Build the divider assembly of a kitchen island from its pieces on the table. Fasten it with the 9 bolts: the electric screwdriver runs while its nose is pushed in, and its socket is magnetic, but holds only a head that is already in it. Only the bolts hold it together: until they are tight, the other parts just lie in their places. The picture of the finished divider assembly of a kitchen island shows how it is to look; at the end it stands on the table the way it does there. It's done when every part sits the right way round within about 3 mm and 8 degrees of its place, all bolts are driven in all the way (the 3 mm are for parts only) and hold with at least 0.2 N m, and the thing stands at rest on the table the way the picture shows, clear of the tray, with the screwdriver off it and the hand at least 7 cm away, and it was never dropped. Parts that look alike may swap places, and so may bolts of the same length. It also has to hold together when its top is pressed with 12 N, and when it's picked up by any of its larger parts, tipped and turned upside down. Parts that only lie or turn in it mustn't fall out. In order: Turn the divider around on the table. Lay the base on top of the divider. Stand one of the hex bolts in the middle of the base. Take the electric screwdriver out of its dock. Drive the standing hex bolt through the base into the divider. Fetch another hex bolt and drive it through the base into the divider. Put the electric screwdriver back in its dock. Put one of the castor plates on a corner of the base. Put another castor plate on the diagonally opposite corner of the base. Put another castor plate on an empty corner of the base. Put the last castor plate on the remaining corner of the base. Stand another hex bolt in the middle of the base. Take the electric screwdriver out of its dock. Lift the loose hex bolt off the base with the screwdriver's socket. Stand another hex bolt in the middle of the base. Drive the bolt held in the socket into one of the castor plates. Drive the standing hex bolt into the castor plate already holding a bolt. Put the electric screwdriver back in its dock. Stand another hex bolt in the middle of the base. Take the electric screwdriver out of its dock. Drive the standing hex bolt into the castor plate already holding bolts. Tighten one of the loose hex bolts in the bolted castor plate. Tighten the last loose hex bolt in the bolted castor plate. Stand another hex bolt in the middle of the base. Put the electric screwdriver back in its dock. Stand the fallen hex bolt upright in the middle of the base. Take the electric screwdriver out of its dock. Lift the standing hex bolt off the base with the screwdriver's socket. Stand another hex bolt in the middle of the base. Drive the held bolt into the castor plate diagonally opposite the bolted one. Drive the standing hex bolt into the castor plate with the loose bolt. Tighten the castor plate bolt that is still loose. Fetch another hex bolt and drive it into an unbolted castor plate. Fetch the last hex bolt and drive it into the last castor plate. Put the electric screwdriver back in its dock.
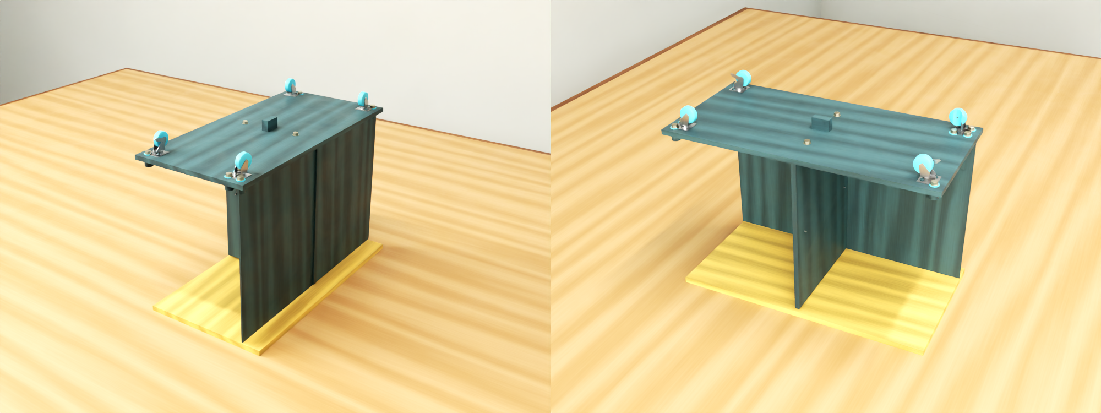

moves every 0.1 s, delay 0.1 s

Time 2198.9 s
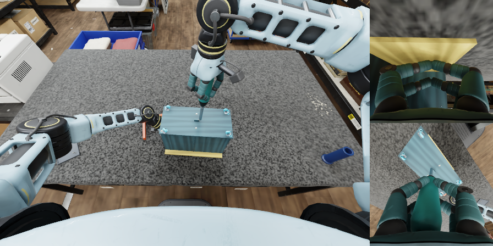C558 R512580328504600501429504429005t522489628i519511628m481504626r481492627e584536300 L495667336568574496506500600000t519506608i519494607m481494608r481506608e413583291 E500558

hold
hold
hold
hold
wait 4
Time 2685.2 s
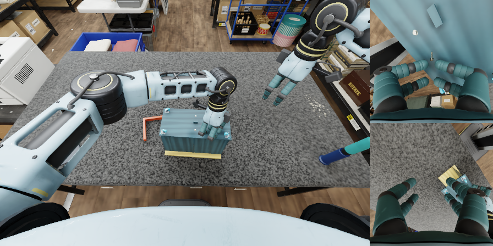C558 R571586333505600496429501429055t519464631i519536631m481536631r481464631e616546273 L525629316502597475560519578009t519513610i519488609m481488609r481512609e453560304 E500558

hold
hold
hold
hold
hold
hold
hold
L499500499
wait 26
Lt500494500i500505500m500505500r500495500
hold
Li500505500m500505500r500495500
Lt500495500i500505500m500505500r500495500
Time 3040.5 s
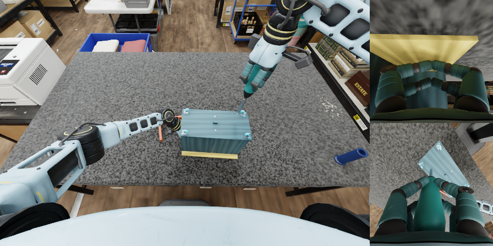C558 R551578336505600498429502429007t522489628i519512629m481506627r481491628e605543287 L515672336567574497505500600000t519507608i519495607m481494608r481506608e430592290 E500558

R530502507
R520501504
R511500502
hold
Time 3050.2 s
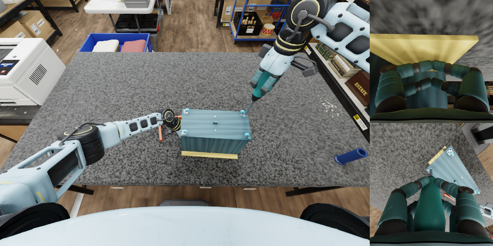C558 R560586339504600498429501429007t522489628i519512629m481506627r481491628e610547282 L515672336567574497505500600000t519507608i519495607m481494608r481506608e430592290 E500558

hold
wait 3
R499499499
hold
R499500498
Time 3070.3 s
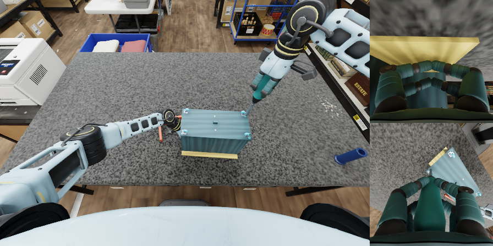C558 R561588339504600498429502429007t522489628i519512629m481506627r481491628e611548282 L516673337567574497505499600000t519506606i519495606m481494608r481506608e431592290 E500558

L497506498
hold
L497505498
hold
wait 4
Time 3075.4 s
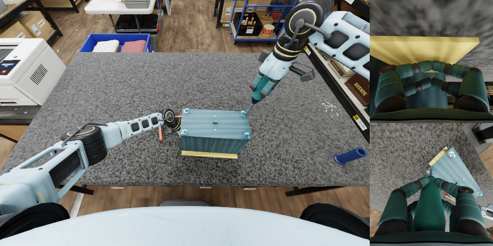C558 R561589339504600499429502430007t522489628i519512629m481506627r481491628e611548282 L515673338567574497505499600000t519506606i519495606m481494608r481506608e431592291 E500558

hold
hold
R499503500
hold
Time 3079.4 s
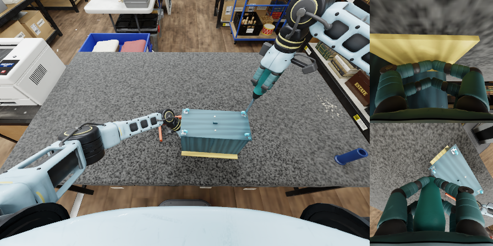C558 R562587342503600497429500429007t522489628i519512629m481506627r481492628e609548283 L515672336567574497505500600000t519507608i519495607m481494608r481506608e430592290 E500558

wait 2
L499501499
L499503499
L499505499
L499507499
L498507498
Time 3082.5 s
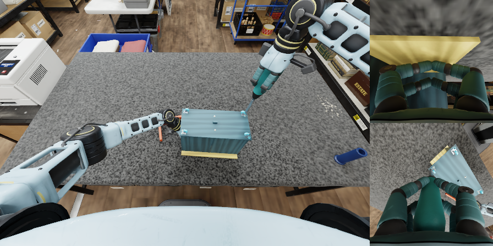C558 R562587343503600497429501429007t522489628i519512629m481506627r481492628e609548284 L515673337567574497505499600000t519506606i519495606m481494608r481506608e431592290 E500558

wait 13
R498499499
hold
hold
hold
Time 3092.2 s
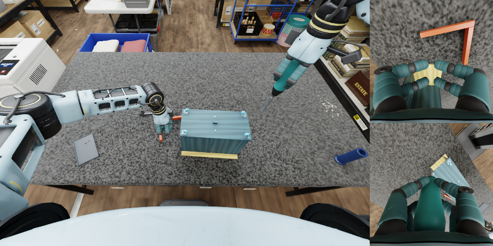C558 R570573334504600498430501429007t522489628i519512629m481506627r481492628e615544276 L479651338516599499506500600008t519512609i519488609m481488609r481512609e411568297 E500558

hold
hold
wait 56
L490500498501502500500
L478501496501504500500
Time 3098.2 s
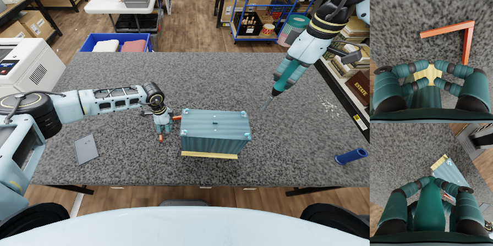C558 R570573334504600498430501429007t522489628i519512629m481506627r481492628e615544276 L479651338515599499506500600008t519512609i519488609m481488609r481512609e411568297 E500558

L461501494500506500500
L447502491500508500500
L437502490500510500500
L432503489500511500500
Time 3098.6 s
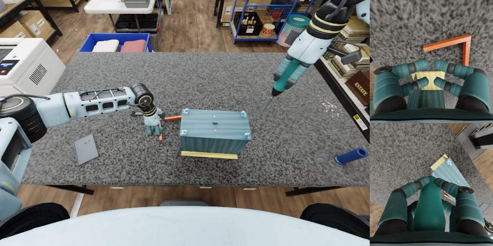C558 R570573334504600498430501429007t522489628i519512629m481506627r481492628e615544276 L467652337515599499513499599008t519512609i519488609m481488609r481512609e404567293 E500558

L430502489500512500500
L430502489500512500500
L429502490500511500500
L429502490500511500500
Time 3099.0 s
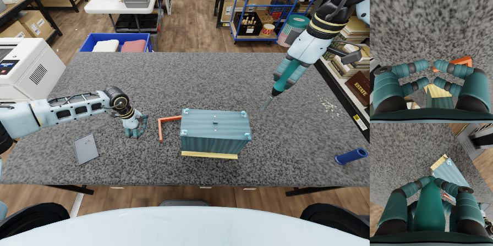C558 R570573334504600498430501429007t522489628i519512629m481506627r481492628e615544276 L445653334515599497525499597008t519512609i519488609m481488609r481512609e392565284 E500558

L430502489500511500500
L432501489500511500500
L432503489500512500500
L432505491500512500500e487492481
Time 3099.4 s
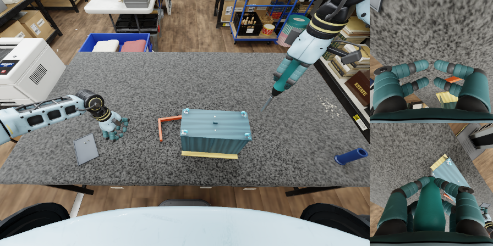C558 R570573334504600498430501429007t522489628i519512629m481506627r481492628e615544276 L423654330516599495537499593008t519512609i519488609m481488609r481512609e383563274 E500558

L432509491500510500500
L433514491
L435520490
L436525489500501501500
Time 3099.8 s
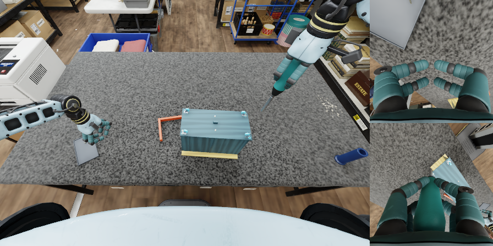C558 R570573334504600498430501429007t522489628i519512629m481506627r481492628e615544276 L402657328516599494546499589008t519512609i519488609m481488609r481512609e379560267 E500558

L442528489
L448529490
L463529492
L478529496
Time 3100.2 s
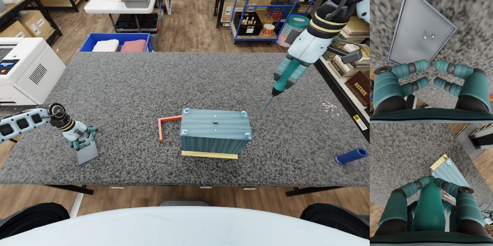C558 R570573334504600498430501429007t522489628i519512629m481506627r481492628e615544276 L384666325516599493546499589008t519512609i519488609m481488609r481512609e379563266 E500558

L491523497
hold
hold
L500501499
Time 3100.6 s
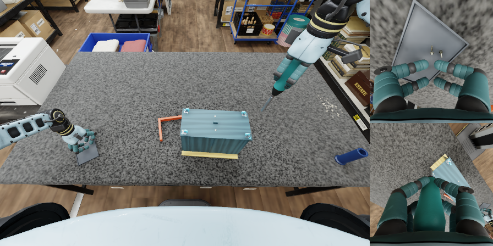C558 R570573334504600498430501429007t522489628i519512629m481506627r481492628e615544276 L380673324515599493546499589008t519512609i519488609m481488609r481512609e382568268 E500558

hold
hold
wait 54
L496497501
L488493505
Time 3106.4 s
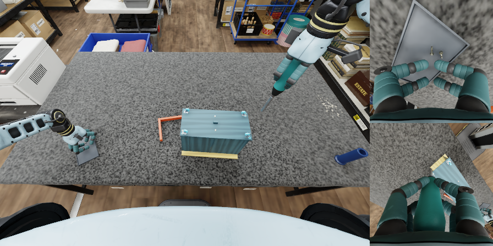C558 R570573334504600498430501429007t522489628i519512629m481506627r481492628e615544276 L380673324515599493546499589008t519512609i519488609m481488609r481512609e382568268 E500558

L481490508500496500500
L478490510500486500500
L481492508500474500500
L487495505500464500500
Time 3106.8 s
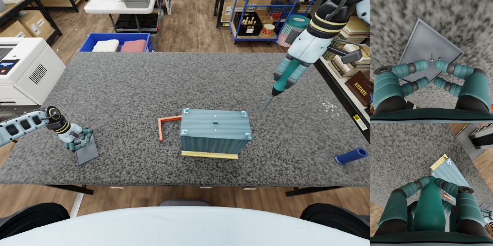C558 R570573334504600498430501429007t522489628i519512629m481506627r481492628e615544276 L375671327515599494542499591008t519512609i519488609m481488609r481512609e383568270 E500558

L492498502500458501500
L496500501500455501500
L498500500500453501500i500501500m500501500r500499500
L498501500500453500500
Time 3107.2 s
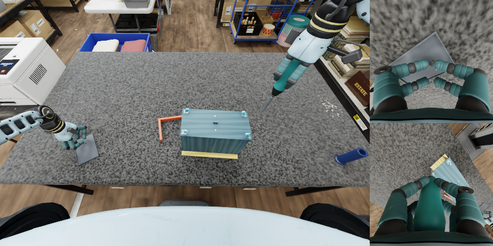C558 R570573334504600498430501429007t522489628i519512629m481506627r481492628e615544276 L371670329516599500501499600008t519512609i519488609m481488609r481512609e382568269 E500558

L497501500501453500500
L497501501501453500500
L497500500500453500500t500499500e497493497
L497500501500453500500
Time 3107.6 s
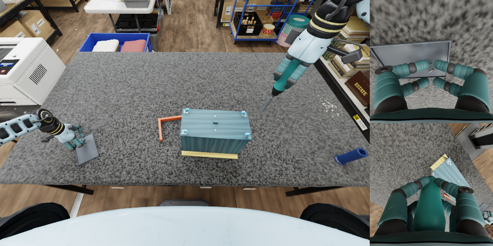C558 R570573334504600498430501429007t522489628i519512629m481506627r481492628e615544276 L370671329513599508452499588007t519512609i519489609m481489609r481511609e380567266 E500558

L497500501500453500500
L497500500500452500500
L498500500500452500500
L498500500500452500500
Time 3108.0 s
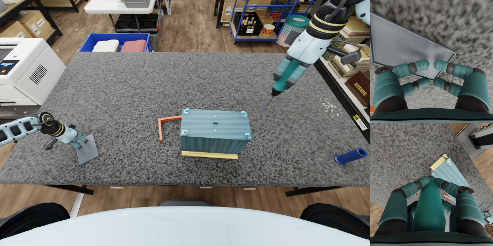C558 R570573334504600498430501429007t522489628i519512629m481506627r481492628e615544276 L369671330507599514414499552006t519511609i519489609m481489609r481511609e379565265 E500558

L498501501500453500500
L498501501500453500500
L497501501500453500500i500501500m500501500r500499500
L497501501500453500500
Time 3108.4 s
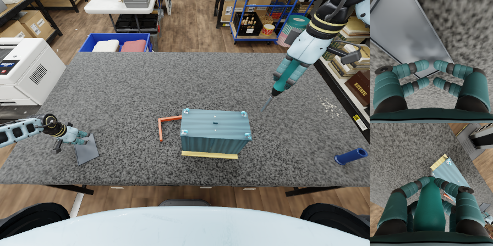C558 R570573334504600498430501429007t522489628i519512629m481506627r481492628e615544276 L368672330499599515400499502006t519511609i519489609m481489609r481511609e379564265 E500558

L497500501500453500500
L497501501500452500500
L498501502500453500500
L498501502500454500500e507501513
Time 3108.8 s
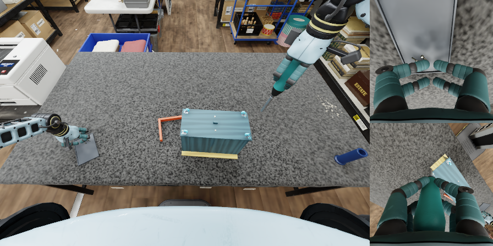C558 R570573334504600498430501429007t522489628i519512629m481506627r481492628e615544276 L366672331492599512412499452005t519511609i519490609m481490609r481510609e380564267 E500558

L498500501500459500500
L498500500500466500500
L498500499500476501500t500499500
L499500499500486501500
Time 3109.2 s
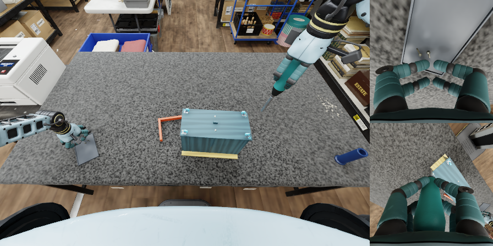C558 R570573334504600498430501429007t522489628i519512629m481506627r481492628e615544276 L365673331488599507443499418005t519511609i519490609m481490609r481510609e381564270 E500558

hold
hold
hold
hold
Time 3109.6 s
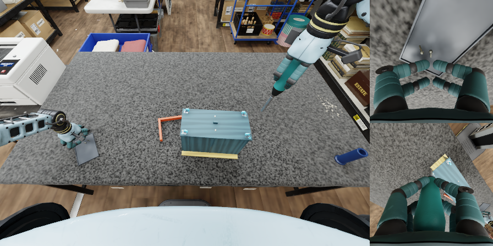C558 R570573334504600498430501429007t522489628i519512629m481506627r481492628e615544276 L365673331486599505454498411004t519510609i519490609m481490609r481510609e382565271 E500558

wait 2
L500500499
L500502500
L500503500
L500504499
L500504498
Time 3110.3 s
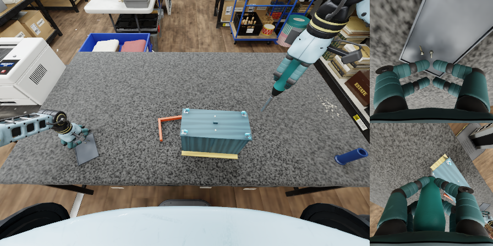C558 R570573334504600498430501429007t522489628i519512629m481506627r481492628e615544276 L365674331486599505454498411004t519510609i519490609m481490609r481510609e382565271 E500558

L500505498
L500505498
L500505499
hold
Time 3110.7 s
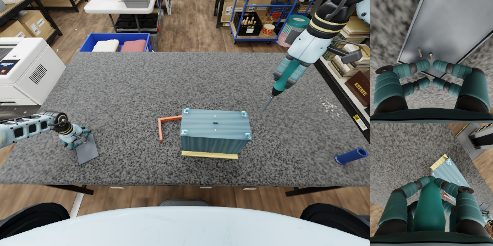C558 R570573334504600498430501429007t522489628i519512629m481506627r481492628e615544276 L365675331486599505454498411004t519510609i519490609m481490609r481510609e383566272 E500558

L501501499
hold
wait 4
Lt500496500i500505500m500505500r500495500
hold
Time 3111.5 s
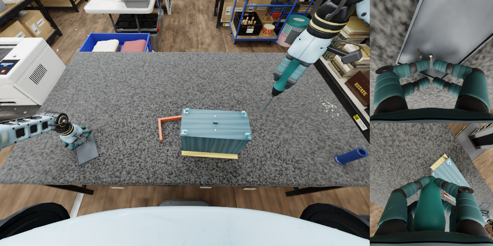C558 R570573334504600498430501429007t522489628i519512629m481506627r481492628e615544276 L365676331486599505454498411004t519510609i519490609m481490609r481510609e384567272 E500558

Lt500496500i500505500m500505500r500495500
Lt500499500i500502499m500501499r500499499
Lt500497498i500505496m500505496r500495496
Lt500495497i500508494m500508494r500492494
Lt500494496i500510493m500510493r500490493
Li500509493
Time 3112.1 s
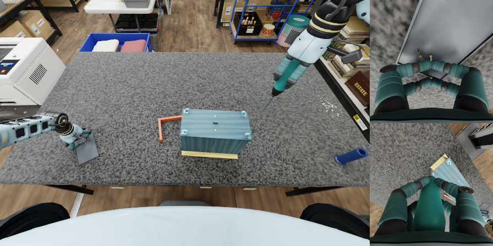C558 R570573334504600498430501429007t522489628i519512629m481506627r481492628e615544276 L365676331486599505454498411000t519506608i519494609m481494608r481506608e383567272 E500558

Lt500495496
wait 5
L499499500
L498499500501499499500
L497499501
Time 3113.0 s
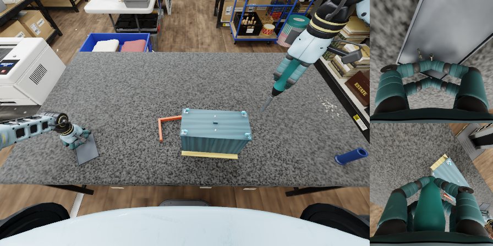C558 R570573334504600498430501429007t522489628i519512629m481506627r481492628e615544276 L365676331486599505454498411000t519505608i519495609m481495608r481505608e384567272 E500558

L496499501
L495499501
L495499501
hold
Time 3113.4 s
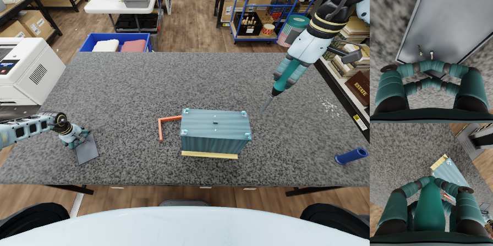C558 R570573334504600498430501429007t522489628i519512629m481506627r481492628e615544276 L364676332487599506454499411000t519505608i519495609m481495608r481505608e384568272 E500558

L498499500
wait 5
Lr500492494
Lt500498498i500505496m500505496r500495496
Lt500503500i500498499m500499499r500502499
Lt500506501i500494501m500494501r500506501
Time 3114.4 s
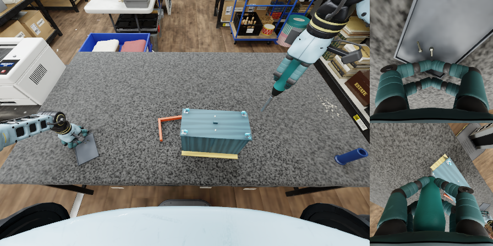C558 R570573334504600498430501429007t522489628i519512629m481506627r481492628e615544276 L363676332487599506454499411000t519506608i519495609m481494608r481506608e384568273 E500558

Lt500506501i500494501m500494501r500506501
Lt500504501
Li500497500m500497500
hold
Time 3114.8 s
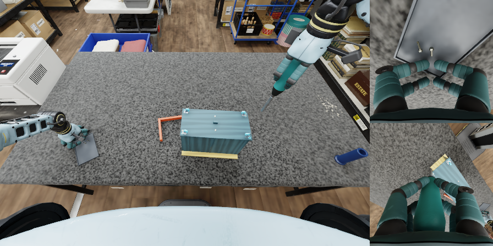C558 R570573334504600498430501429007t522489628i519512629m481506627r481492628e615544276 L363676332487599506454499411007t519512609i519488609m481488609r481512609e384568273 E500558

hold
L500497499
L500495499
L500490499
L501488498
L501489498
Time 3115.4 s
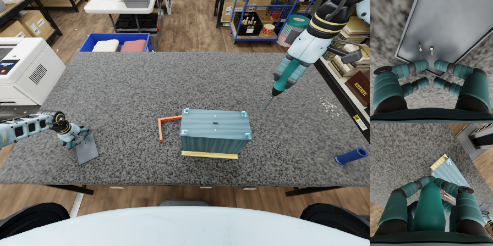C558 R570573334504600498430501429007t522489628i519512629m481506627r481492628e615544276 L363675332487599506454499411008t519512609i519488609m481488609r481512609e384567272 E500558

hold
hold
hold
L500499499
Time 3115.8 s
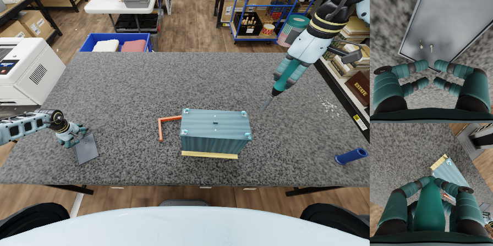C558 R570573334504600498430501429007t522489628i519512629m481506627r481492628e615544276 L363672332487599506454499411008t519512609i519488609m481488609r481512609e382565271 E500558

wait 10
L500499499500501500500
L501499498500507500500
L503499498500515500500
L504498497500526500500
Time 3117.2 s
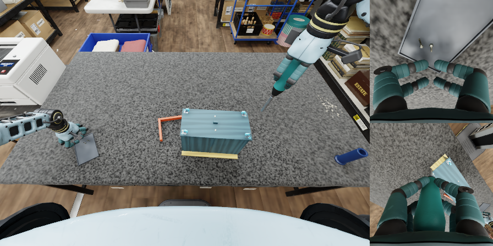C558 R570573334504600498430501429007t522489628i519512629m481506627r481492628e615544276 L363672332487599506453499412008t519512609i519488609m481488609r481512609e382565271 E500558

L506497496500537500500
L507497495500544500500
L507498495501548500500
L507498495501549500500
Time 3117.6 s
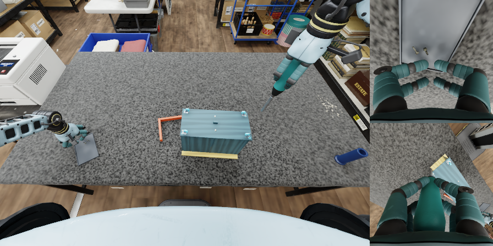C558 R570573334504600498430501429007t522489628i519512629m481506627r481492628e615544276 L364672332490599510426499433008t519512609i519488609m481488609r481512609e381565269 E500558

L507497495501550500500
L508496495501550500500
L507496495500550500500
L507496495500550500500
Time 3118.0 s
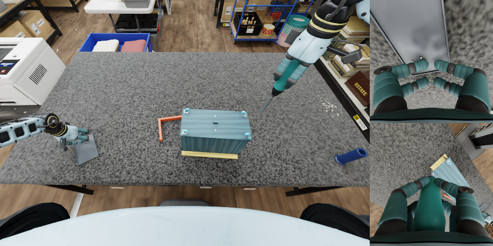C558 R570573334504600498430501429007t522489628i519512629m481506627r481492628e615544276 L367671331497599515402499482008t519512609i519488609m481488609r481512609e379564265 E500558

L508497495500551500500
L508497495501551500500
L508497495501550500500
L507497495501550500500e502500504
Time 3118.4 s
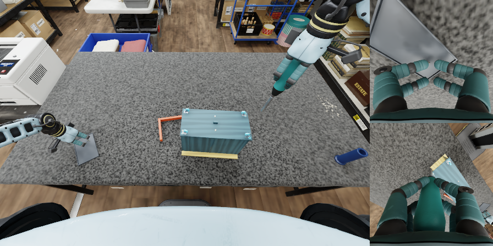C558 R570573334504600498430501429007t522489628i519512629m481506627r481492628e615544276 L370671330505599514407500536008t519512609i519488609m481488609r481512609e378564264 E500558

L507496495500550500500
L507496496500550500500
L508497495500550499500
L508497496500550499500
